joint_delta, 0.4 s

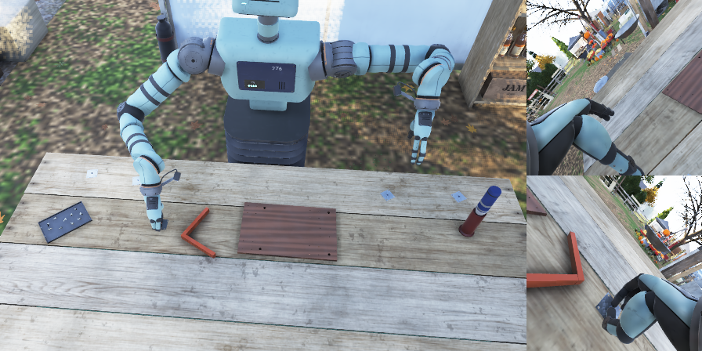R joints 28 53 -21 106 62 -79 51, 530 -301 807, 0 -1 -100, 99 12 0, 0, tips 15 32 90, 15 47 91, 5 37 59. L joints -23 85 57 123 116 -94 53, 377 436 1065, 0 0 -100, -100 0 0, 81, tips 13 10 103, 18 -89 104, 3 -89 105. Torso joints 210. Base. Camera 1201 86 1905, -63 -6 -77, -9 100 0

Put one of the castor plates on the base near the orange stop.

R597452416445620552240500t499500499i500500499m500500500 L500499500500500500500500
